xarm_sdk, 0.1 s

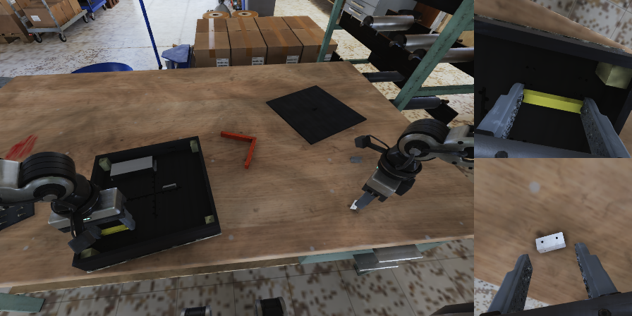R 341 -366 813, 0 0 -100, 62 -78 0, 48. L 316 261 815, -1 0 -100, -19 98 0, 63. Base. Head -5 50. Camera 117 -7 1275, 64 -6 -76, -10 -100 0
right.set_servo_cartesian([340.5, -366.4, 812.6, -180.0, 0.0, 38.6])
right.set_gripper_position(373)
left.set_servo_cartesian([316.1, 260.6, 814.8, -179.8, -0.4, -169.3])
left.set_gripper_position(484)
base.move(0.0, 0.0, 0.0)
head.move(-5.5, 49.9)

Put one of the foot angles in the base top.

right.set_servo_cartesian([337.6, -365.1, 797.6, -180.0, 0.0, 41.1])
right.set_gripper_position(374)
left.set_servo_cartesian([314.3, 260.8, 804.8, -180.1, -1.4, -169.3])
left.set_gripper_position(387)
head.move(-5.4, 49.8)
